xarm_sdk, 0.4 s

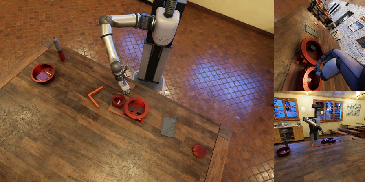R 527 -196 133, 3 3 -100, 73 68 4, 0, tips 15 34 91, 16 44 92, 6 37 56, -9 35 50. Base. Camera 1139 -134 1168, -52 1 -85, -14 98 10
arm.set_servo_cartesian([526.7, -195.5, 132.8, 177.6, -0.3, 133.0])
arm.set_gripper_position(0)
arm.move_thumb(14.9, 33.6, 90.7)
arm.move_index(15.8, 44.4, 91.6)
arm.move_middle(5.7, 37.2, 56.2)
arm.move_ring(-8.7, 35.3, 49.9)
base.move(0.0, 0.0, 0.0)

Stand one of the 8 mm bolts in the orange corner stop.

arm.set_servo_cartesian([532.2, -301.8, 124.5, 177.7, -0.3, 117.1])
arm.set_gripper_position(6)
arm.move_thumb(13.9, 36.6, 88.7)
arm.move_index(16.6, 40.9, 89.7)
arm.move_middle(5.7, 37.3, 56.0)
arm.move_ring(-8.7, 35.3, 49.1)
base.move(-0.1, 0.0, 0.0)
